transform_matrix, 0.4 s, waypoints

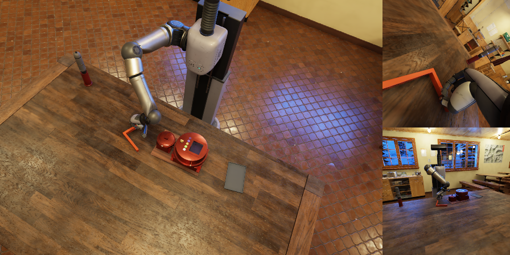R 481 -132 55, 0 -3 -100, 1 -100 3, 0, tips 15 34 89, 16 45 91, 6 37 57, -9 35 50. Base. Camera 973 336 1168, -50 -17 -85, -48 87 10
matrix: 1.000 0.006 -0.004 0.481 0.006 -0.999 -0.034 -0.132 -0.005 0.034 -0.999 0.055; gripper: 0.000; thumb: 0.015 0.034 0.089; index: 0.016 0.045 0.091; middle: 0.006 0.037 0.057; ring: -0.009 0.035 0.050
base: 0.000 0.000 0.000

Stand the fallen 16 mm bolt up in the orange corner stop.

matrix: 0.947 0.322 0.008 0.486 0.322 -0.946 -0.033 -0.139 -0.003 0.034 -0.999 0.059; thumb: 0.014 0.035 0.090; index: 0.016 0.043 0.090
